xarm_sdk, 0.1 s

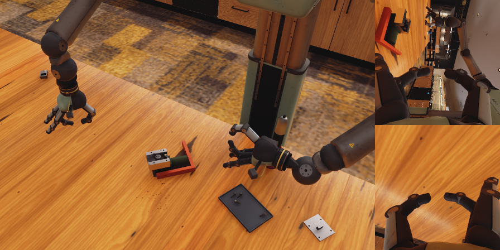R 542 -471 848, 2 -4 -100, 74 -67 4, 24, tips 0 -22 129, 23 96 135, 0 20 130, -23 102 129. L 410 51 960, 0 -100 0, 1 0 100, 25, tips 0 22 129, 23 -102 129, 0 -21 131, -23 -99 132. Base. Camera 1075 334 1679, -61 -39 -69, -54 84 0
right.set_servo_cartesian([541.5, -471.1, 848.0, 177.7, 0.8, 47.6])
right.set_gripper_position(162)
right.move_thumb(0.0, -21.9, 129.3)
right.move_index(23.0, 95.5, 135.2)
right.move_middle(0.0, 19.8, 130.3)
right.move_ring(-23.0, 102.4, 129.2)
left.set_servo_cartesian([409.7, 51.3, 959.5, 89.8, 0.5, 0.2])
left.set_gripper_position(170)
left.move_thumb(0.0, 22.3, 128.9)
left.move_index(23.0, -102.5, 129.4)
left.move_middle(0.0, -20.7, 130.8)
left.move_ring(-23.0, -99.2, 132.2)
base.move(0.0, 0.0, 0.0)

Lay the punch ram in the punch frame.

right.set_servo_cartesian([541.6, -470.5, 848.3, 177.7, 0.8, 47.6])
right.set_gripper_position(159)
right.move_thumb(0.0, -22.4, 128.9)
right.move_index(23.0, 100.3, 131.0)
right.move_middle(0.0, 19.7, 130.4)
right.move_ring(-23.0, 102.3, 129.8)
left.set_servo_cartesian([409.7, 51.9, 959.5, 89.8, 0.5, 0.2])
left.set_gripper_position(168)
left.move_thumb(0.0, 21.9, 128.8)
left.move_index(23.0, -102.4, 129.5)
left.move_middle(0.0, -20.6, 130.9)
left.move_ring(-23.0, -102.5, 128.7)
base.move(8.8, -58.1, 0.0)
